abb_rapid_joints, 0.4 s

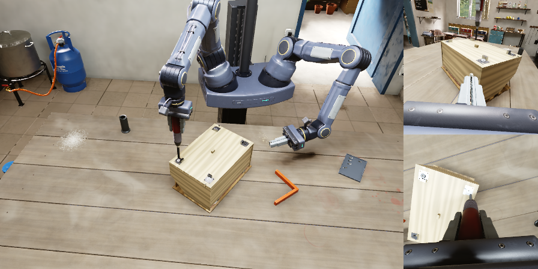R joints -12 32 -48 80 7 67 -6, 479 -414 313, -1 0 -100, -43 -90 0, 32. L joints 14 67 5 97 74 60 16, 469 -10 158, 8 -98 -16, -100 -9 0, 2. Torso joints 589. Base. Camera 1309 -475 1033, -73 14 -67, 18 98 1
T_ROB_R: MoveAbsJ [-11.8,32.1,-48.1,80.4,6.5,67.3,-6.3], vmax, fine, tool0;
T_ROB_R: g_MoveTo 31.6;
T_ROB_L: MoveAbsJ [14.1,67.5,4.7,97.2,73.5,59.7,16.5], vmax, fine, tool0;
T_ROB_L: g_MoveTo 1.8;
Set_torso [588.8];
Set_base [0.0,0.0,0.0];

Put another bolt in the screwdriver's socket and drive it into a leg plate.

T_ROB_R: MoveAbsJ [-11.7,32.4,-48.0,80.5,6.6,67.1,-6.3], vmax, fine, tool0;
T_ROB_R: g_MoveTo 21.6;
T_ROB_L: MoveAbsJ [14.0,67.5,4.7,97.2,73.5,59.7,16.6], vmax, fine, tool0;
T_ROB_L: g_MoveTo 0.0;
